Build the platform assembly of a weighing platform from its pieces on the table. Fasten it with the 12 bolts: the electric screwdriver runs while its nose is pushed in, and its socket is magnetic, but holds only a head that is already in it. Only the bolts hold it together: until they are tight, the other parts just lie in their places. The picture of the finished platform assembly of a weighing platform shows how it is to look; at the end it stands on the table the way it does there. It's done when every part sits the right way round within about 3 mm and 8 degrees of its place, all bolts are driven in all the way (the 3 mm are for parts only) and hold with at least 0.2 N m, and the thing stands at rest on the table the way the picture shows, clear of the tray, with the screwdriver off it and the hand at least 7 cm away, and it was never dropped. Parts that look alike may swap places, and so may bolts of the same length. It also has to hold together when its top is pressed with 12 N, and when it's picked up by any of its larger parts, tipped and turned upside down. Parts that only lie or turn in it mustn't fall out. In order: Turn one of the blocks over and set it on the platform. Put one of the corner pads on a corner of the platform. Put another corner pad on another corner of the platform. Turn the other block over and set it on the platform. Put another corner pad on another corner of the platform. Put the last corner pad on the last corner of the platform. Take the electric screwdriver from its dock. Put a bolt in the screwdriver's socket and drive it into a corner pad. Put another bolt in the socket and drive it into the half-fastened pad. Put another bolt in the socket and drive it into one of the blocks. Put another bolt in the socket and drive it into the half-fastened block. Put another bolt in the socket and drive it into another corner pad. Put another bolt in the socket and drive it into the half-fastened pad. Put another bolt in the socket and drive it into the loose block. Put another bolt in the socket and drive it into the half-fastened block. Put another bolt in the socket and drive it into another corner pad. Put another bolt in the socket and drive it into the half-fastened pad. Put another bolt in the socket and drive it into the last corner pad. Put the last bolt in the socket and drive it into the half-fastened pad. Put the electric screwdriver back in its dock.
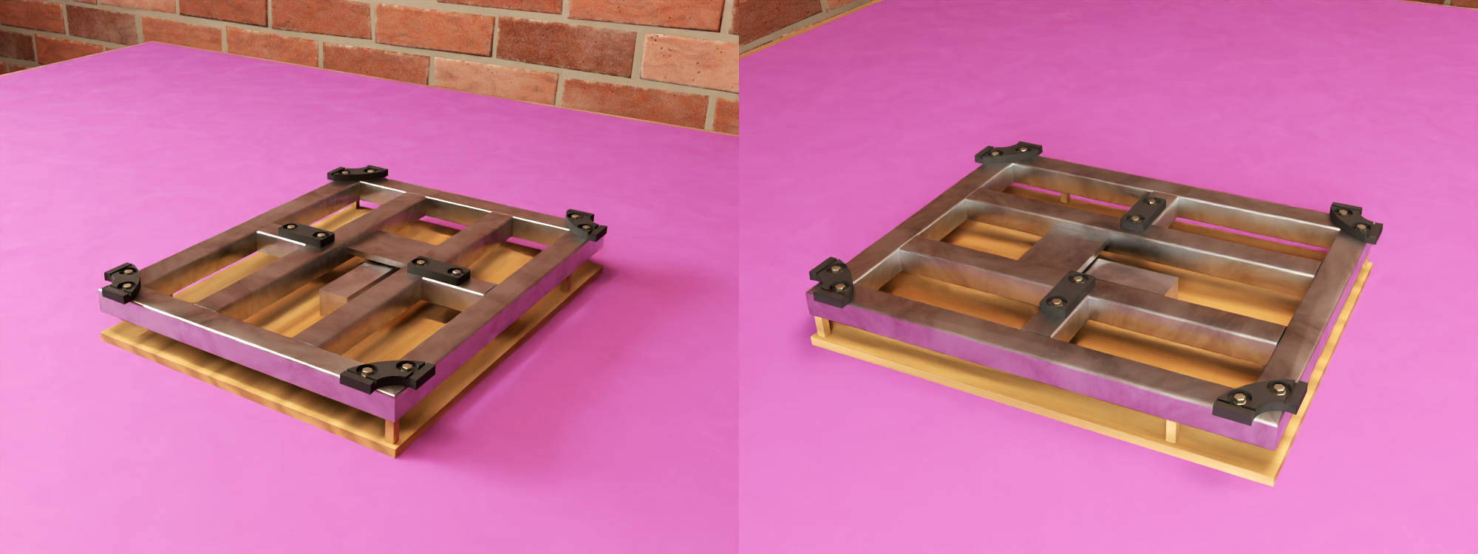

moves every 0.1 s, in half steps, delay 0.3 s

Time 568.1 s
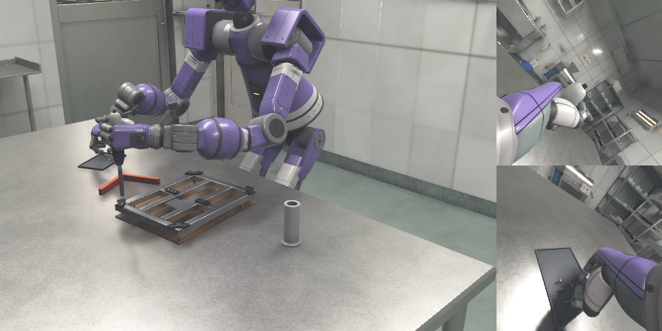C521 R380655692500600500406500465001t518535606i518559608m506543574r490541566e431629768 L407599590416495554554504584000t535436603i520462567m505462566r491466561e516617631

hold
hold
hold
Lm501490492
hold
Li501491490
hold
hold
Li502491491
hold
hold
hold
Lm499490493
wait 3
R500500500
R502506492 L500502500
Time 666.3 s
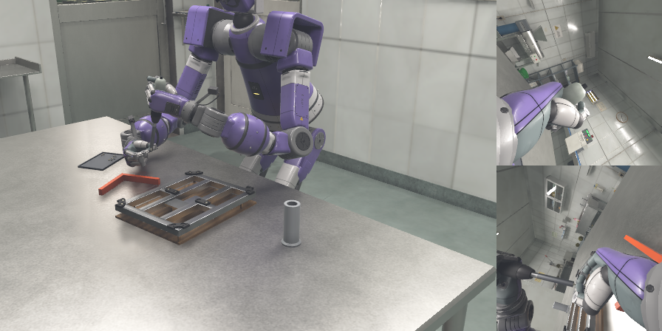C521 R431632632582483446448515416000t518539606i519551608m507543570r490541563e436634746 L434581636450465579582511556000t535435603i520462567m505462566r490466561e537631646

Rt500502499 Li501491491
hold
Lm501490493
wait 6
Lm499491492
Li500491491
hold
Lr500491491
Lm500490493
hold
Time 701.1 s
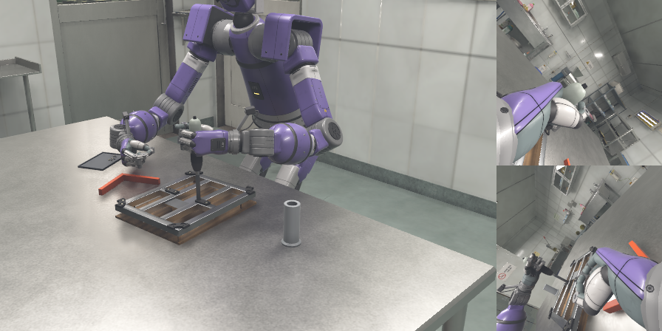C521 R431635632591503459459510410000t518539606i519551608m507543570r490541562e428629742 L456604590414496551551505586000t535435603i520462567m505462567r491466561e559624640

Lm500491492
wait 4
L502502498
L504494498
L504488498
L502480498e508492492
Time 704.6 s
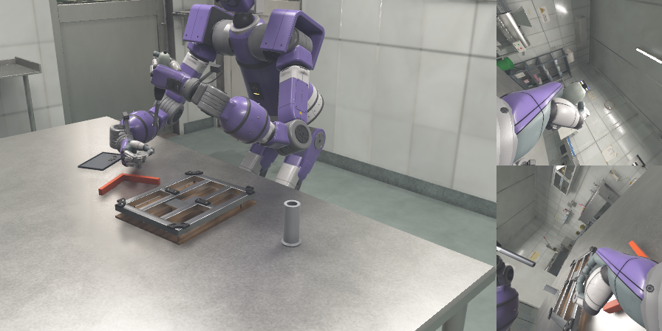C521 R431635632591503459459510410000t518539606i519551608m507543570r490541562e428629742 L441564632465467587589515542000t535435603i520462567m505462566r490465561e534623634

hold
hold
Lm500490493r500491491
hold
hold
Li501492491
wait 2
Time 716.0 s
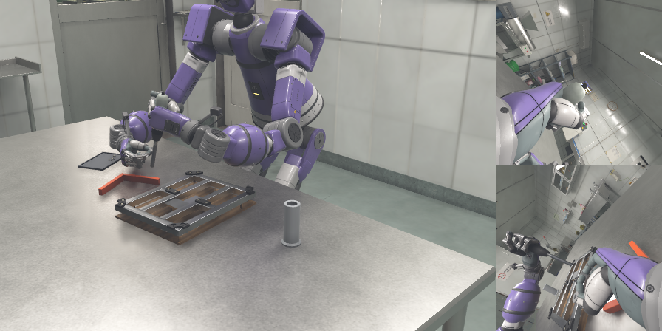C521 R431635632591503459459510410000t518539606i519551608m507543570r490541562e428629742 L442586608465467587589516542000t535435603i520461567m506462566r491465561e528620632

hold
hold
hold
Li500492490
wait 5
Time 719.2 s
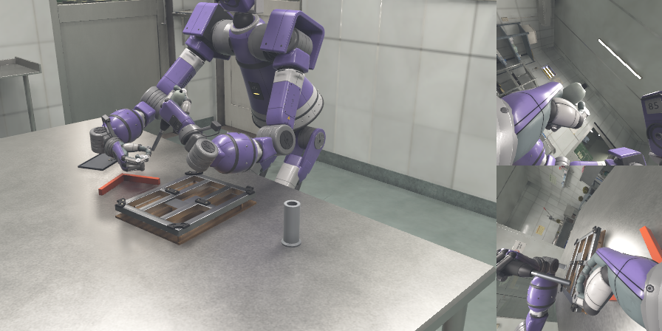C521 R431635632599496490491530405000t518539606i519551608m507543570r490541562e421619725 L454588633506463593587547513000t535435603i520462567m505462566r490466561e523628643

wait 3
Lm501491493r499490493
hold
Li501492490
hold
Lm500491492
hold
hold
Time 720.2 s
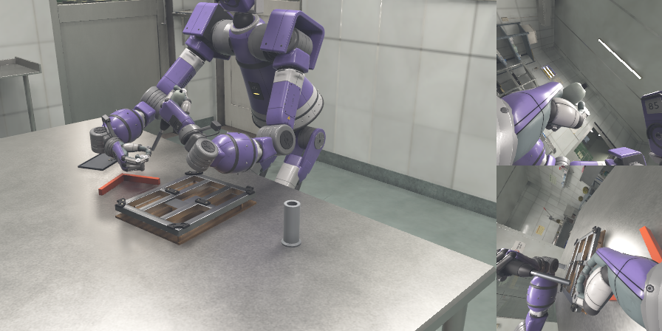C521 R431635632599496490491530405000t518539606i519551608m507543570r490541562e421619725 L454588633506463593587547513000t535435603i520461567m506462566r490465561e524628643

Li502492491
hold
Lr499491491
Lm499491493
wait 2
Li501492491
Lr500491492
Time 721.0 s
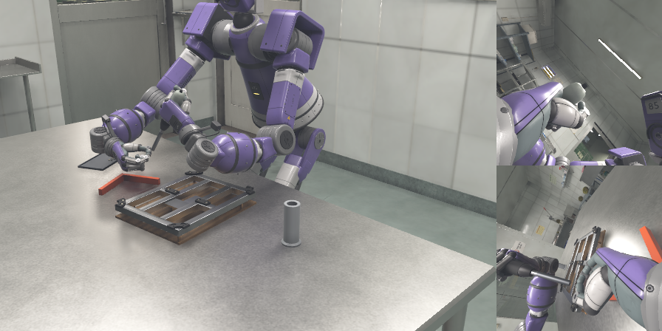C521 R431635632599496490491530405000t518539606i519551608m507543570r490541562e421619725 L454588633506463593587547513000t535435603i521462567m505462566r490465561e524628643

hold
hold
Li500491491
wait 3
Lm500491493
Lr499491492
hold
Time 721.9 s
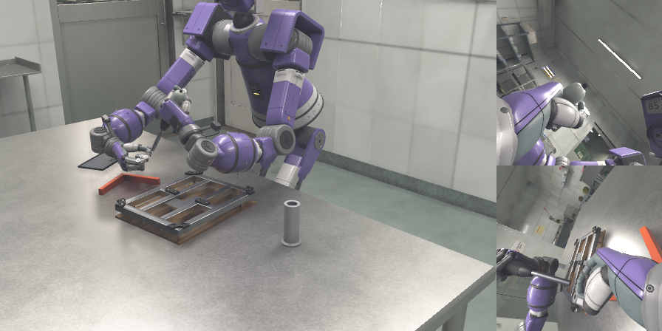C521 R431635632599496490491530405000t518539606i519551608m507543570r490541562e421619725 L454588633506463593587547513000t535435603i520461567m505462566r491466561e524628643

hold
Li501492490
Lm501491492
hold
hold
hold
Lr499490493
hold
Li502492491m499491493
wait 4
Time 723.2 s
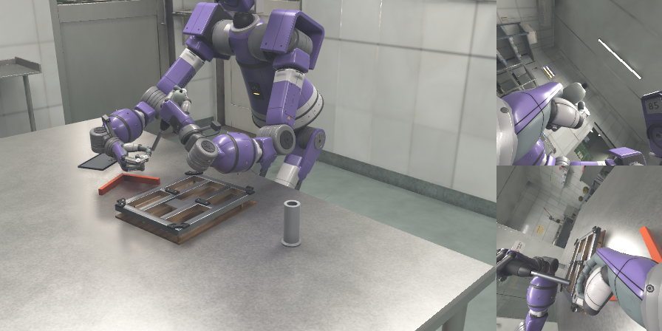C521 R431635632599496490491530405000t518539606i519551608m507543570r490541562e421619725 L454588633506463593587547513000t535435603i521462567m505462566r491465561e524628643

Li501492491r499491492
hold
R502496498502494498500
R502494496504488498500
R502492494504486496500
R504490496504488496500 Li500492491
R504490498
R502494498
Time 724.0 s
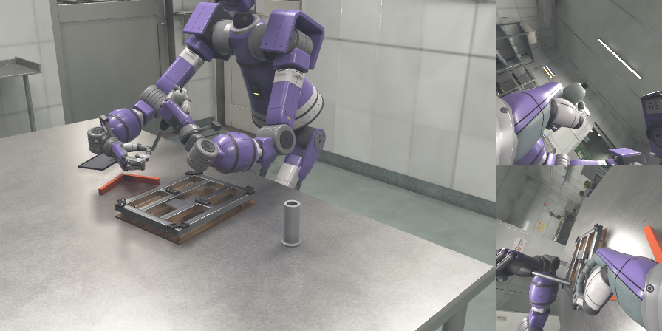C521 R431635632600495495497531405000t518539606i519551608m507543570r490541562e420617722 L454588633506463593587547513000t535435603i520462567m505462566r490465561e524628643

hold
R502498498500502500500 Lm501491493r499491491
R502498500496506502500
R500496500494510504500
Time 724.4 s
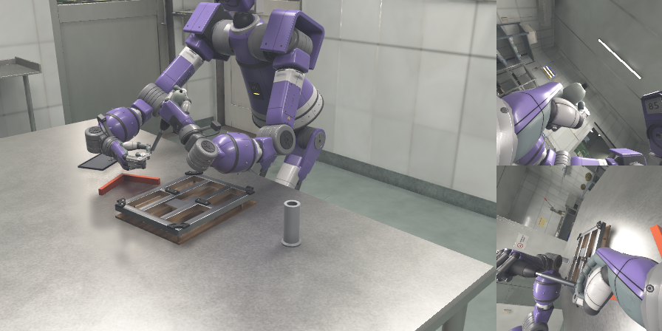C521 R432633632600493499501533405000t518539606i519551608m507543570r490541562e420615718 L454588633506463593587547513000t535435603i520462567m505462566r490465561e524628643

R500496502492514506500 Li501492491
R500496502492516506500
R502498502490518506500
R500498502490516504500
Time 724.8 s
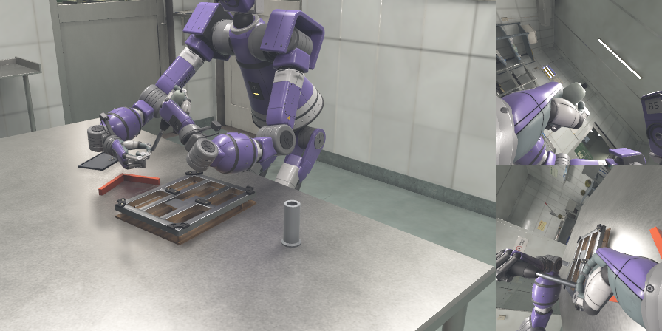C521 R432633631600495494496530405000t518539606i519551608m507543570r490541562e420617721 L454588633506463593587547513000t535435603i520461567m506462566r490466560e524628643

R500500502494510502500 Lm499491493
R500502502
R498504502 Lr499490493
R498506502
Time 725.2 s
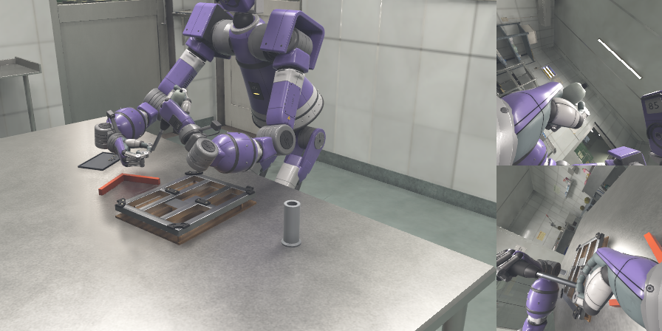C521 R432632631598499482483523404000t518539606i519552608m507543570r490541562e422621729 L454588633506464593587547513000t535435603i520461567m506462566r490466560e524628643

hold
hold
hold
Lm500491492
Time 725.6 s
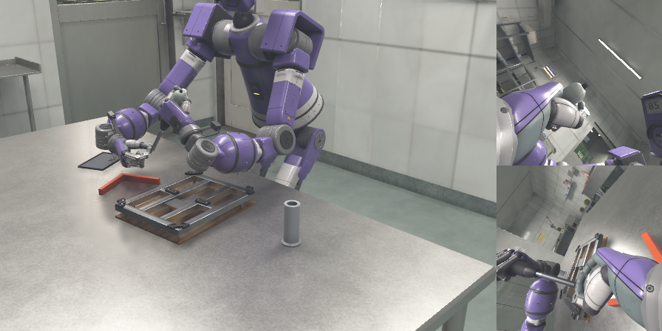C521 R432633632598499482482523404000t518539606i519551608m507543570r490541562e422622730 L454588633506463593588547513000t535435603i520461567m505462566r490465561e524628643

Li502492491
Lr500491492
hold
hold
hold
Li501492491
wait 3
Li500492491
hold
Lr499491491
hold
R498502502 Lm501490493
R494510504
R492512506
hold
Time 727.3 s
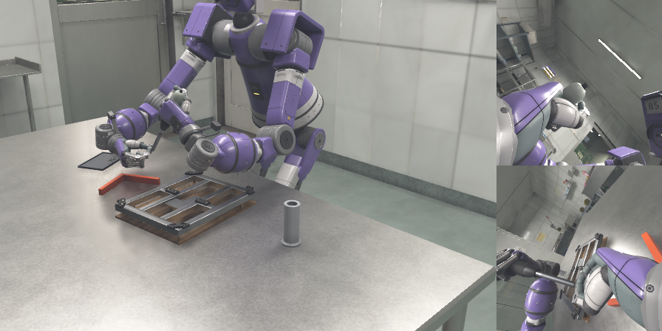C521 R432633632598499482483523404000t518539606i519551608m507543570r490541562e422622730 L454588633506463593587547513000t535435603i520461567m505462566r491466560e524628643

hold
Lm500491493r499490493
Li501492491
Lm499491493
R500500500
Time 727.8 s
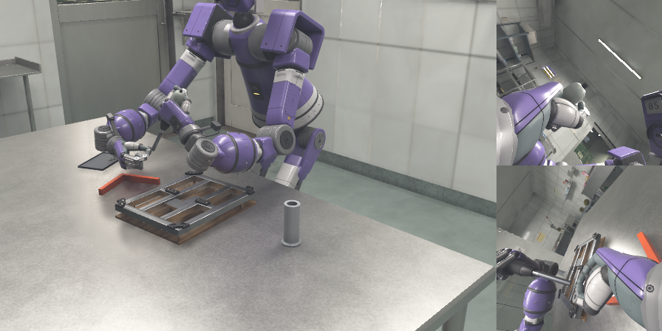C521 R431635633598499482482523404000t518539606i519551608m507543570r490541562e422622730 L454588633506463593587547513000t535435603i520461567m506462566r491466560e524628643

hold
Lm500491492
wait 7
Li502492490
hold
hold
hold
hold
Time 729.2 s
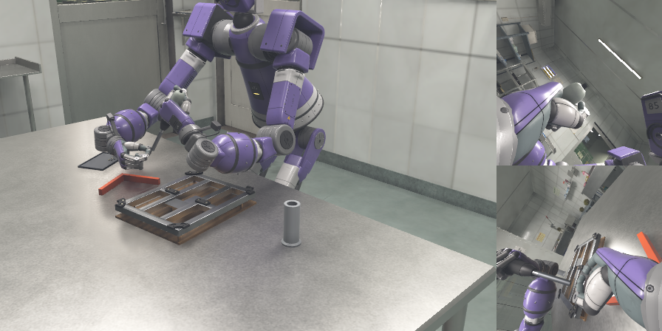C521 R431635632598499482483523404000t518539606i519551608m507543570r490541562e422622730 L454588633506463593587547513000t535435603i520461567m505462566r491465561e524628643

Li501492491
hold
hold
hold
hold
Li500492491
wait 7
Lm500490493
Li501492491
hold
hold
Lr498491492
hold
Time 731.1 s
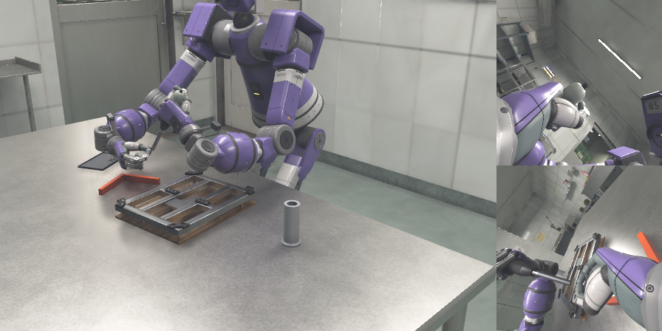C521 R431635632598499482483523404000t518539606i519551608m507543570r490541562e422622730 L454588633506463593587547513000t535435603i520461567m505462566r491465561e524628643

hold
hold
Lr500491492
hold
Lm500491492
Li502492490
Lr499491492
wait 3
Li501492491
hold
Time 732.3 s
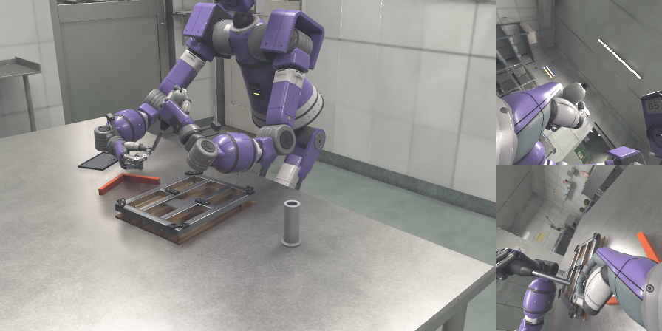C521 R431635632598499482483523404000t518539606i519551608m507543570r490541562e422622730 L454588633506463593587547513000t535435603i520462567m505462566r490466560e524628643

hold
hold
hold
Li500492491
hold
hold
hold
hold
Lr499490493
hold
hold
hold
hold
Li501492491
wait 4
Lr500491492
Lm500490493
hold
hold
Li502492491
hold
hold
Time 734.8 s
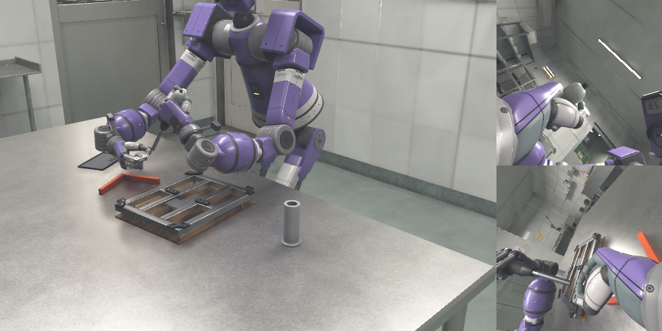C521 R431635632598499482483523404000t518539606i519551608m507543570r490541562e422622730 L454588633506463593587547513000t535435603i520461567m505462566r491465561e524628643

hold
hold
Li501492490m500491492
Lr499490493
Li500492490
hold
hold
hold
hold
Lr498491492
hold
hold
hold
hold
Lr500491492
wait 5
Li501492491
hold
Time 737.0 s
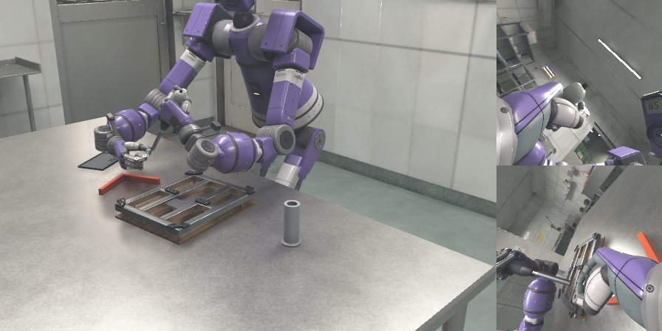C521 R431635632598499482483523404000t518539606i519551608m507543570r490541562e422622730 L454588633506463593587547513000t535435603i520462567m506462566r491465561e524628643

hold
Lr499491492
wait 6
Lm499491493
hold
Li502492491
hold
hold
hold
hold
Li501492491m500491492
hold
hold
hold
Lm501491493
Li500491491
hold
hold
hold
hold
hold
Lm499491492
hold
Li501492490
hold
hold
hold
hold
Lr499490493
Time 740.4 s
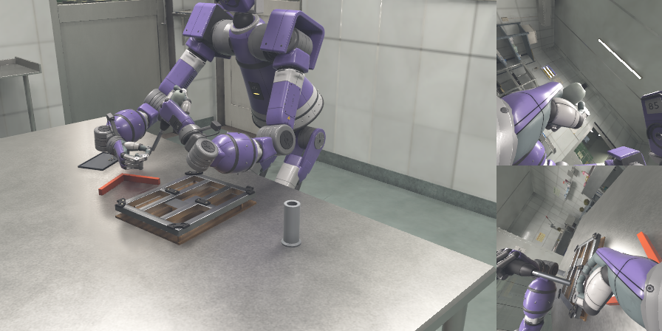C521 R431635632598499482483523404000t518539606i519551608m507543570r490541562e422622730 L454588633506463593587547513000t535435603i520461567m505462566r490465561e524628643

hold
Li502492491
Lm501491493
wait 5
Li501492490
Lm499491492
hold
Li500492491
hold
Lr500491492
L504490498
L512474492
L502458490496498498500
L478446492492492492500
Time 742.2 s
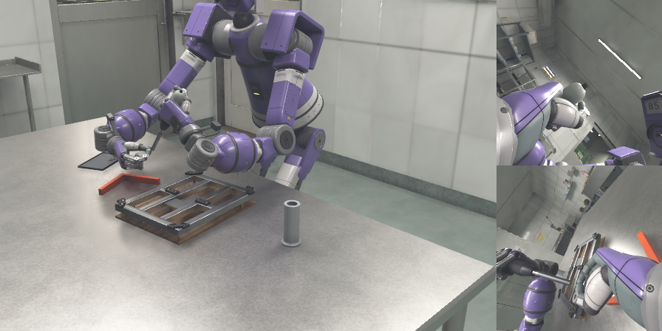C521 R431635632598499482483523404000t518539606i519551608m507543570r490541562e422622730 L454588633506463593587547513000t535435603i520462567m505462566r490465561e524628643

R492504506500500504500 L452446501490482482500
R478508518500502510500 L434456511486470472500
R460510533500508520500 L428468515484464464500m501491493e530484472
R447516549502512532500 L430476517483460458500
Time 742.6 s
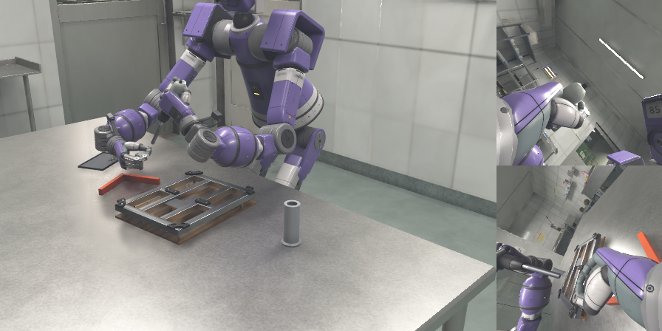C521 R431635632598499482483523404000t518539606i519551608m507543570r490541562e422622730 L453580631503466594588545514000t535435603i520461567m505462566r491465561e524626640

R435520559505514542500e463484579 L440482517485460456500i501492491r499491493
R425522565509516552500 L450484515489460460500
R425524567511518556500 L460488513492468468500
R425524569513518558500 L470490510494478478500
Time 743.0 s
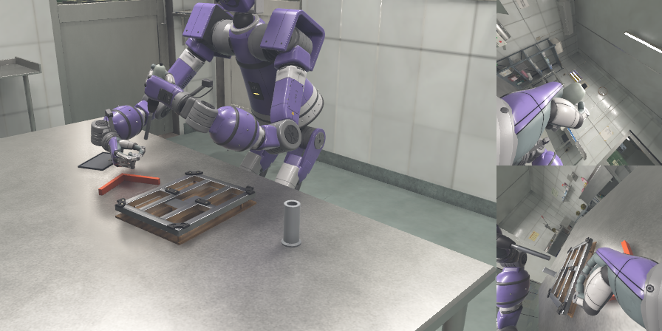C521 R423638639596513477474521406000t518539606i519551608m507543570r490541562e419622738 L437573634473479594592524531000t535435603i520461567m506462566r491465561e528622634

R427524567517518556500 L482494506498486488500
R429524565519520554500 L492498502m499491492r498491493
R433524565521518552500
R433526565525518554500
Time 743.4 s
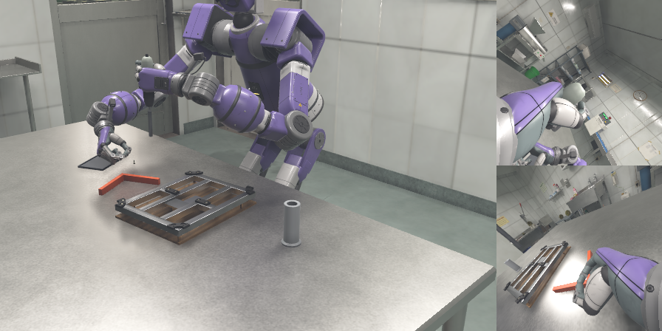C521 R408644651582547469457515411000t518539606i519551608m507543570r490541562e412616757 L428571636451493587587506549000t535435603i520461567m506462566r491465561e534614625

R437524557525518550500 L500500500498500498500i502492490
R445522549523516542500
R451518541518512532500
R458514533514508522500
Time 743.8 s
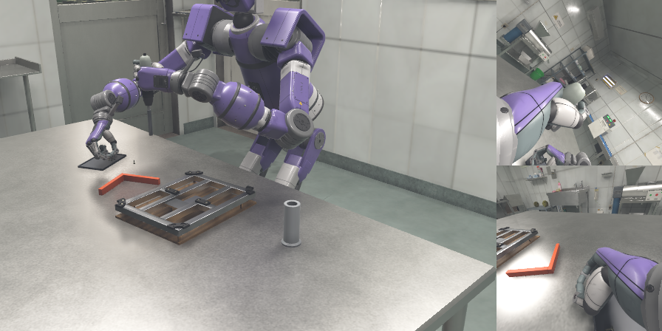C521 R389652668546583470439506421000t518539606i519551608m507543570r490541562e408608772 L426571637448495585585503553000t535435603i520461567m505462566r490465561e535613624

R472510522508504512500 Lr500490493
R488506510504502506500
hold
Li501492491
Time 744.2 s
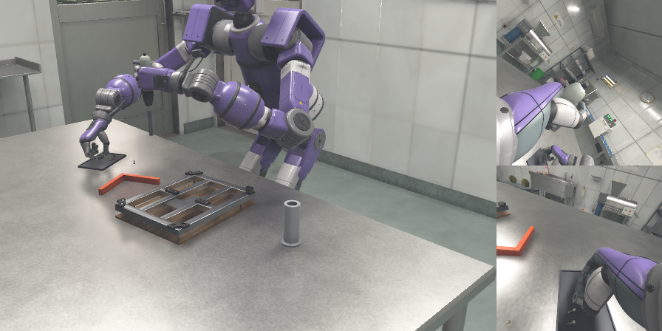C521 R378656677522595479431500427000t518539606i519551608m507543570r490541562e408605776 L426571637447495585585503553000t535435603i520462567m505462566r490465561e535613624

Lm500491493
hold
R500502500
R500504500
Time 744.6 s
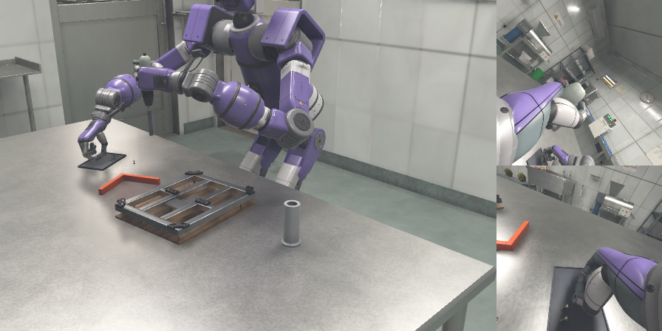C521 R376657678520596481431500428000t518539606i519551608m507543570r490541562e408604776 L426571637447495585585503553000t535435603i520461567m505462566r491465561e535613624

R500504502
R500504502
R500504500
R500506500
hold
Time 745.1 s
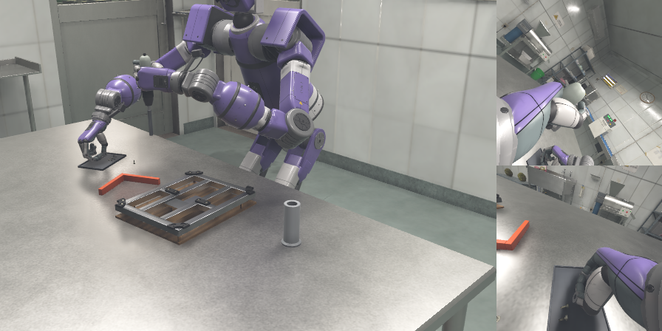C521 R376657678520596481431500428000t518539606i519551608m507543570r490541562e408605776 L426571637447495585585503553000t535435603i520461567m505462566r491465561e535613624

R500504502 Li500492491m501491492r498491493
R500504500
R500504500
R500504500
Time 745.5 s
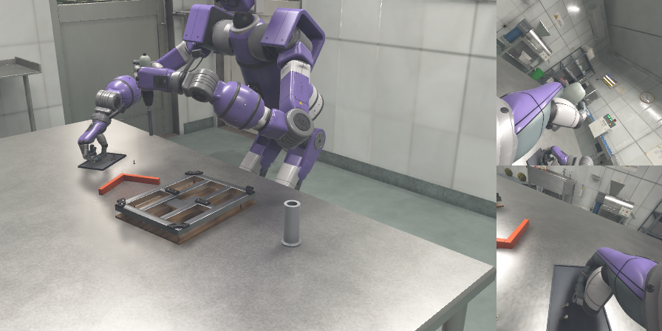C521 R376658679520596481431500428000t518539606i519551608m507543570r490541562e408605776 L426571637448495585585503553000t535435603i520461567m505462566r491465561e535613624

R500506500
Li501492491m500491492
R500504500
Lr500490492
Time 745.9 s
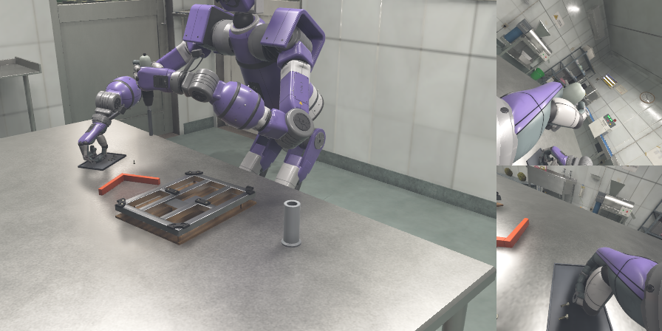C521 R376659679520596481431500428000t518539606i519551608m507543570r490541562e409605776 L426571637448495585585503553000t535435603i520461567m506462566r490465561e535613624

R500500500i500499499
Lm499491493
hold
hold
Li502492491
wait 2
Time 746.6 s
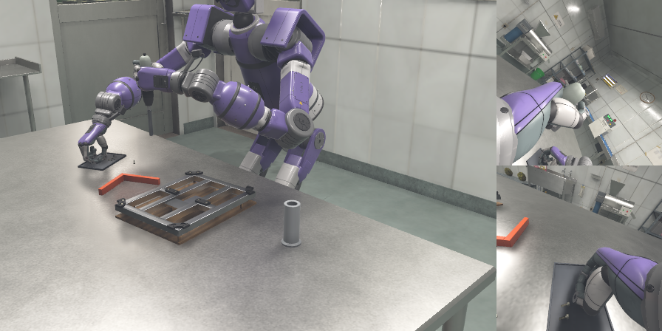C521 R376660678520596481431500428000t518539606i519551608m507543570r490541562e409606776 L426571637448495585585503553000t535435603i520461567m505462566r491465560e535613624

Lr499490493
Rt500499500i500501500m499500501r500500501 Lm500491492
Rt500497500i500505500m499500502r500500503
Rt500496500i499507500r500500504
Ri499506500m500500502 Li501492491
Rm500500502
hold
R500496502
R502490502
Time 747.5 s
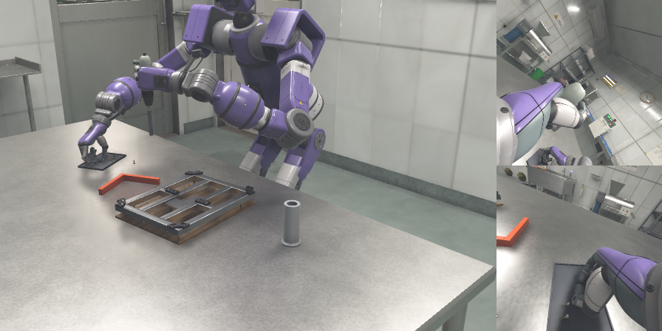C521 R376660678520596481431500428000t518536606i519557608m506543572r490541566e409606776 L426571637448495585585503553000t535435603i520461567m505462566r491465561e535613624

R500484502 Lr498491493
R498482502
R492484508
R486488512
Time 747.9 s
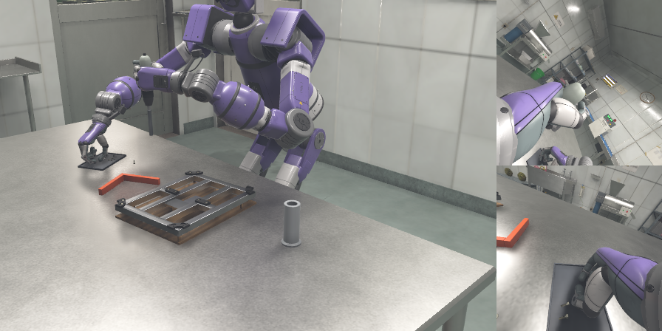C521 R376659679520596481431500428001t518535606i518559608m506543574r490541566e409605776 L426571637448495585585503553000t535435603i520461567m505462566r491465561e535613624

R490494510 Li500492491
hold
hold
Lm501491492
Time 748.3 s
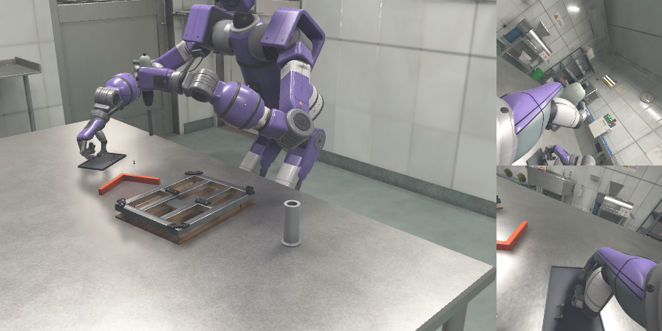C521 R375656680520596481431500428001t518535606i518559608m506543574r490541566e408603778 L426571637448495585585503553000t535435603i520461567m505462566r490465561e535613624

Lr500490493
hold
Li501492491
hold
hold
Li502492490
Lm500491493
hold
Lm499491493
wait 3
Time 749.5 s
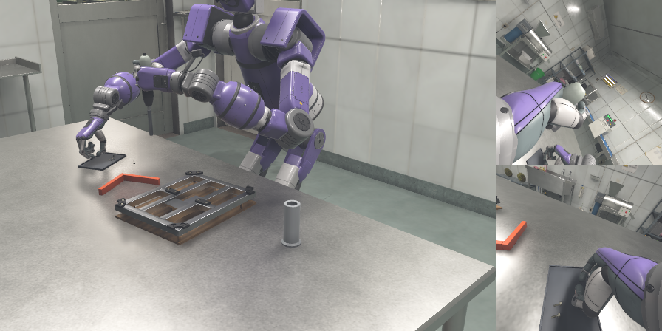C521 R374655681520596481431500428001t518535606i518559608m506543574r490541566e408603778 L426571637448495585585503553000t535435603i520461567m506462566r491465561e535613624

Li501492491m500491492
hold
hold
hold
Lr498491493
hold
hold
hold
Li500492491
hold
hold
Lr500491492
hold
hold
Li501492490
hold
Lr499490493
Li502492491
hold
hold
hold
hold
hold
hold
Li501492491
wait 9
Li500492491
hold
hold
hold
hold
Li501492491
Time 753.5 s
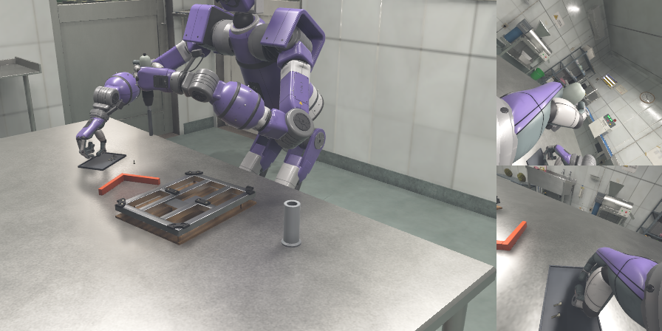C521 R374655681520596481431500428001t518535606i518559608m506543574r490541566e408603778 L426571637448495585585503553000t535435603i520461567m505462566r491465560e535613624

hold
hold
hold
hold
hold
Li502492491
hold
Lm501491493
hold
hold
hold
Lm500491493
Li501492491
hold
Lm499491492
hold
hold
hold
hold
Li500492491
hold
hold
hold
hold
hold
Li501492490
hold
hold
hold
hold
Li502492491
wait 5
Lm501491492
hold
hold
Li501492491
hold
hold
Lm499491493
Lr498490493
Li500492491
hold
hold
Lm500491492
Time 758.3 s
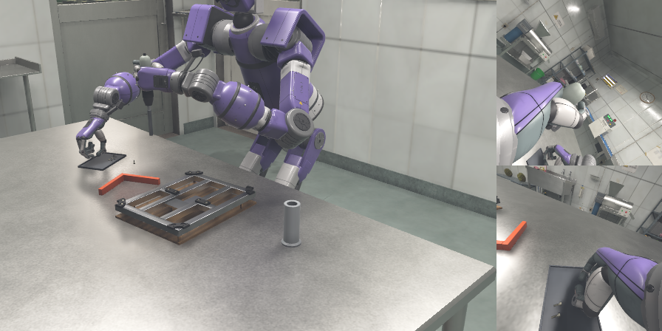C521 R374655681520596481431500428001t518535606i518559608m506543574r490541566e408603778 L426571637448495585585503553000t535435603i520461567m505462566r490465561e535613624

hold
Lr500491493
Li501492490
hold
hold
Li502492491
hold
hold
hold
Lr499491492
Lm501491492
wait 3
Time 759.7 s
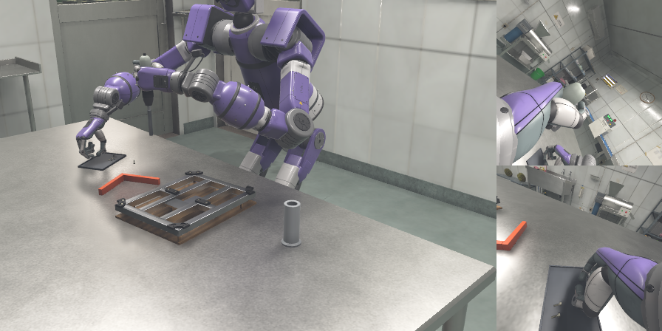C521 R374655681520596481431500428001t518535606i518559608m506543574r490541566e408603778 L426571637448495585585503553000t535435603i520461567m505462566r490465560e535613624

hold
Li501492491
Lm499491492r499490493
Rt500502500i500499500
R502484500t500505500i501495500
R508466498
R534458496504500504500i501495500 Li500492491
R566462491508500508500t500502501i500496500
R592474489516500514500t500502501 Lm500491493
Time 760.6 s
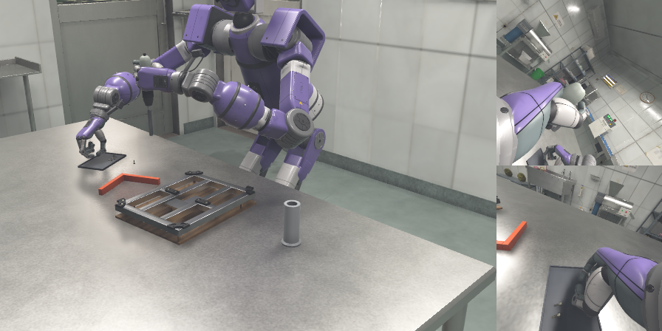C521 R374654681520596481431500428000t518537606i519558608m506543574r490541566e407602778 L426571637448495585585503553000t535435603i520461567m505462566r490465560e535613624

R604492487520500520500t500503500
R600506487520500520500t500501499i500497499r500500499
R592520487516500516500m500500498r500500498
R570534489510500510500i501497498r500500497 Li501492490
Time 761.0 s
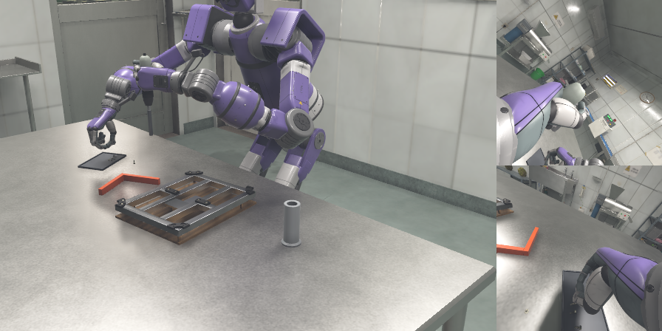C521 R387647679514598487431500428000t518540607i519553608m506543574r490541566e407602778 L426571637448495585585503553000t535435603i520461567m505462566r490465560e535613624

R546546493506500506500m500500498
R522544498t500502499m500500498r500500498
R508534500i500498499
R500522504 Li502492491
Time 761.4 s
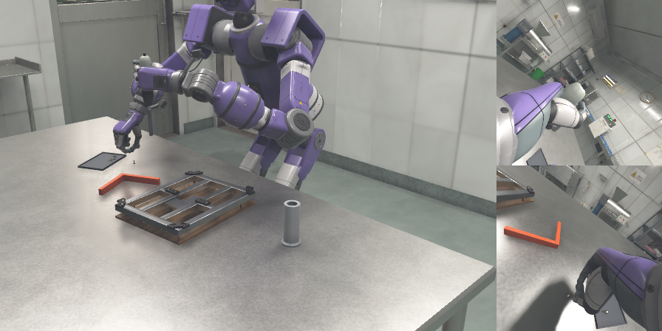C521 R405651677501600498430500428000t518540607i519552608m506543572r490541564e411612770 L426571637448495585585503553000t535435603i520461567m505462566r490465560e535613624

R494508506
R492500506
R494500506
R494500506e492488508
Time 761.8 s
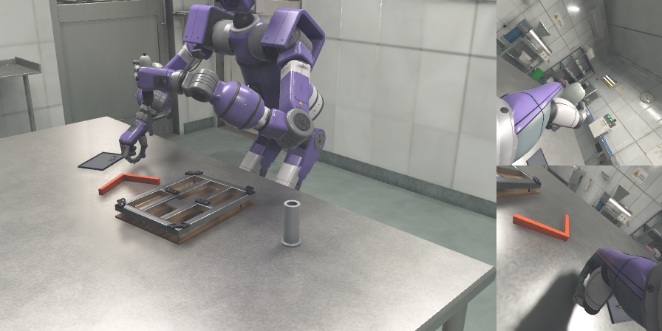C521 R408658677500600500430500428000t517540606i519552608m506543570r490541562e414615770 L426571637448495585585503553000t535435603i520461567m505462566r490465560e535613624

R492500508
R492500508 Lm500491492
R494500506
R496488504
